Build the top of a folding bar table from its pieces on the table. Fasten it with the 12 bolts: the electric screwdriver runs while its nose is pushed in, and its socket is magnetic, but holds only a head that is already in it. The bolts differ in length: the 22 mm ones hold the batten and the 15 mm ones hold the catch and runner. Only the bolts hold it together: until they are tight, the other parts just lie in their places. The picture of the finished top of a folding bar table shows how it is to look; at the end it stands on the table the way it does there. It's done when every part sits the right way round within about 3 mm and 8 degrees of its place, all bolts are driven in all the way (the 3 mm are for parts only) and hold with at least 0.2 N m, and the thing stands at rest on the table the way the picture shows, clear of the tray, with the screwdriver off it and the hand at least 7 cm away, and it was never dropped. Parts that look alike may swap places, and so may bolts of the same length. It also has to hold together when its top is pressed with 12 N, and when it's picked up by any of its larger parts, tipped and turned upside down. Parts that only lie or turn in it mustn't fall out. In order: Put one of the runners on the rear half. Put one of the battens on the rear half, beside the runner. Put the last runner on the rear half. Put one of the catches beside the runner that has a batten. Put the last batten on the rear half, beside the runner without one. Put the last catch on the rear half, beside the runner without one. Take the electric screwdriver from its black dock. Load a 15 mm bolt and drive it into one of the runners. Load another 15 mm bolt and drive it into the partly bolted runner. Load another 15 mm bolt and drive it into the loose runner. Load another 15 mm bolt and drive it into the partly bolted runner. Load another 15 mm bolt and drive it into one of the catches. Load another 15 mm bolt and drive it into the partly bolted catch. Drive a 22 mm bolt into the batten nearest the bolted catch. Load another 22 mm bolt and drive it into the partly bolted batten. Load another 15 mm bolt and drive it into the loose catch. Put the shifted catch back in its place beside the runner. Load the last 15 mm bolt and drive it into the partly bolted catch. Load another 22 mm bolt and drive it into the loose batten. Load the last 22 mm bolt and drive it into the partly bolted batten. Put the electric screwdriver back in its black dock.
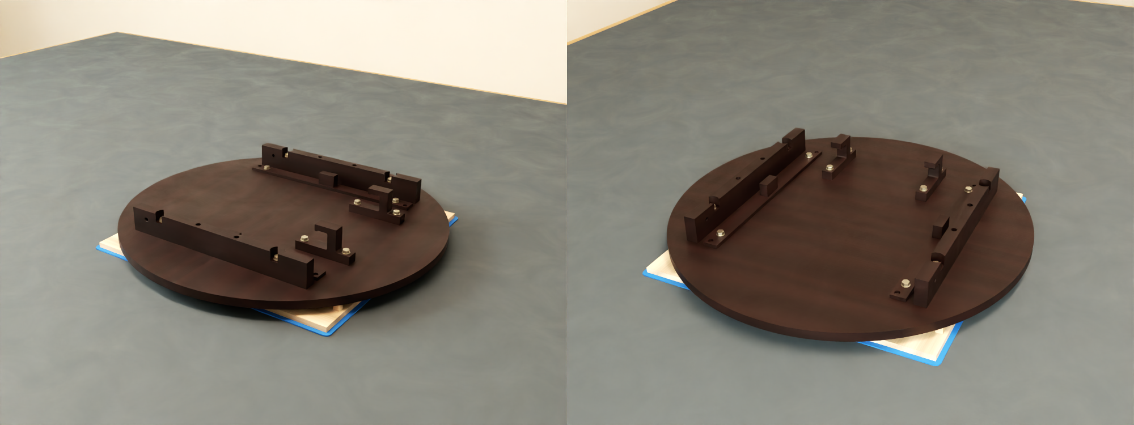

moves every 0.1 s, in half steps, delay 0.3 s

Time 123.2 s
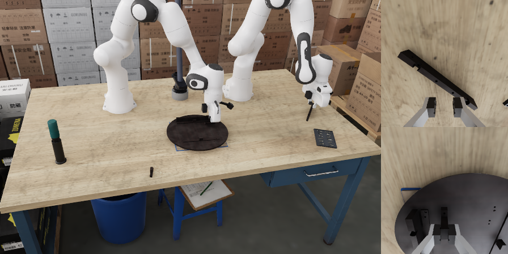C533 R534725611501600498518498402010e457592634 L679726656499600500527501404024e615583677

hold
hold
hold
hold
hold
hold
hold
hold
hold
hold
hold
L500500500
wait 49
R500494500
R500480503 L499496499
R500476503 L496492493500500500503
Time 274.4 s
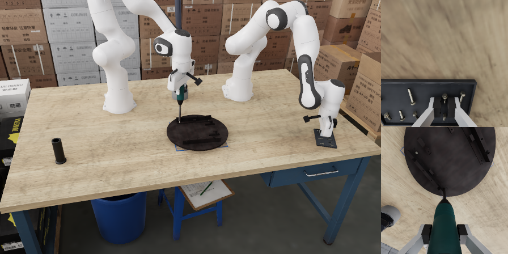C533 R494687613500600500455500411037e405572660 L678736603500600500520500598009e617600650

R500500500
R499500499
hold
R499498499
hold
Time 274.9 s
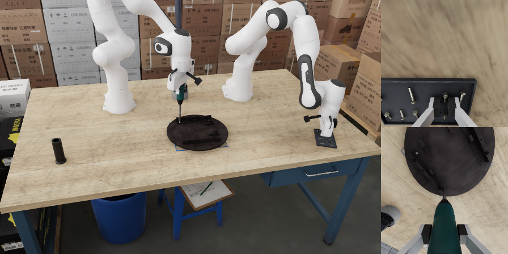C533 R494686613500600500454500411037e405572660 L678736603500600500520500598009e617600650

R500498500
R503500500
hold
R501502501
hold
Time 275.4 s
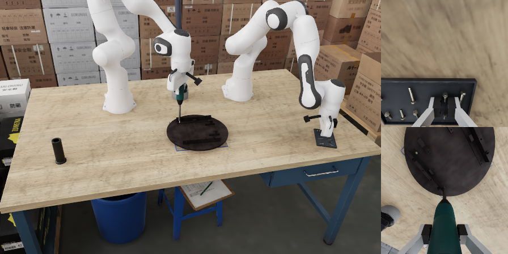C533 R493686613500600500454500411037e405572660 L678736603500600500520500598009e617600650

hold
hold
hold
hold
hold
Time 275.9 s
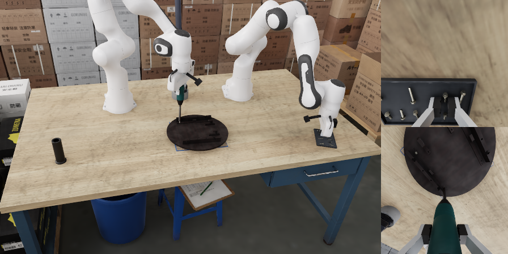C533 R494687613500600500455500411037e406572659 L678736603500600500520500598009e617600650

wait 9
L500500500500500500491
R500500500
R500502500
R501502499
R501502499
R500502500
hold
R500500500
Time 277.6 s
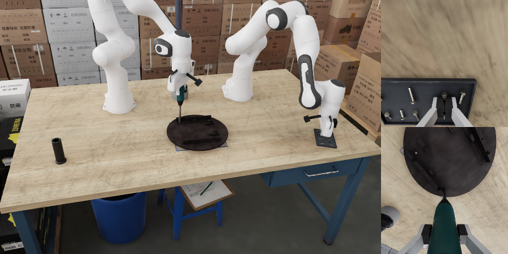C533 R494688613500600500455500411037e406572659 L678736603500600500520500598001e617600650

R500500500
R500502500
hold
hold
hold
hold
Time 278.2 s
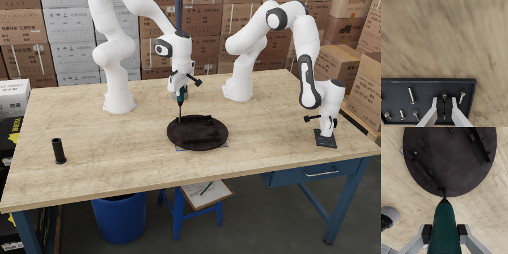C533 R494688613500600500455500411037e407572659 L678736603500600500520500598002e617600650

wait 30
L500494500
R499502501 L500480500
R499504501 L497462500500496503500
R499506501 L486446500500490511500
L463440499499484520500
R500506500 L435440498498480527500
L410448497498480532500
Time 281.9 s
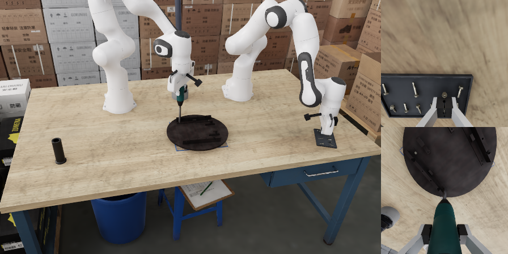C533 R494688613500600500455500411037e406572659 L678734603500600499519501598002e615598651

R500506500 L397458492497480535500
L391468489497480535500
L389476489497480538500
L390478491496482539500
R500506500 L391480492497484541500
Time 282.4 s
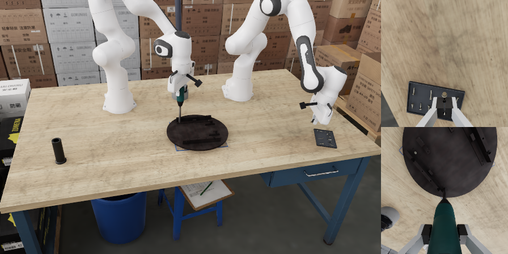C533 R494689613500600500455500411037e407572659 L660718602477597495501505600002e609587662

L393482491497486541500
L393484491494486541500
L393486491494488541500
L391486492493488542500
R499506499 L390486491494490544500
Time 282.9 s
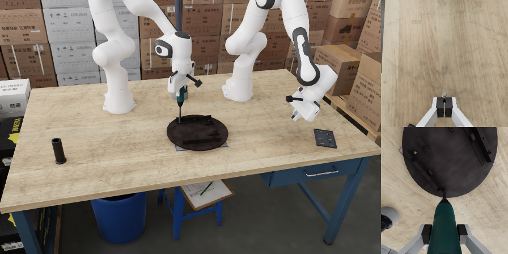C533 R494689613500600500455500411037e407572658 L632713600448584487483505598002e604582667

L390482488491492544500
R499506499 L390480488491492544500
L387480488489492543500
R499508501 L387482488489494543500
L394484489487496542500
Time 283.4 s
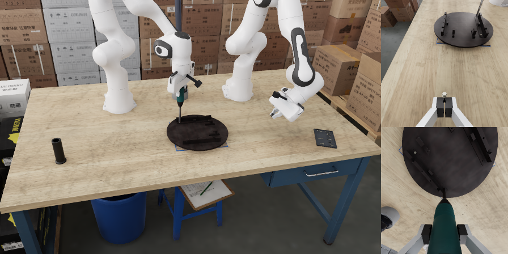C533 R494689612500600500455500411037e407572658 L604709598424560476472502596002e602582668

L414488493487496536500
R497506500 L439490497491496528500
L462492497492496521500
R500506500 L479496498495498515500
L492498500497500511500
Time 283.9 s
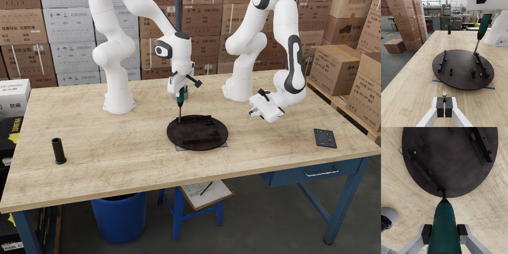C533 R494689613500600500455500411037e407572658 L577704595409527467466501594002e602584663

hold
R500506500 L500500500
hold
R500506500
hold
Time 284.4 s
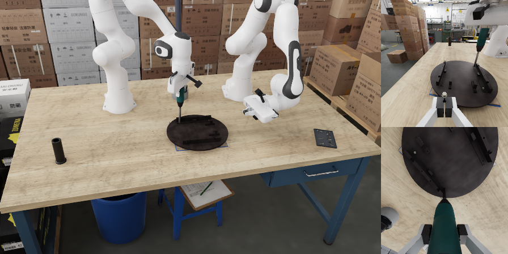C533 R494690613500600500455500411037e408572658 L571703594407514465465500594002e604586660

hold
R500506500
hold
R500508500
hold
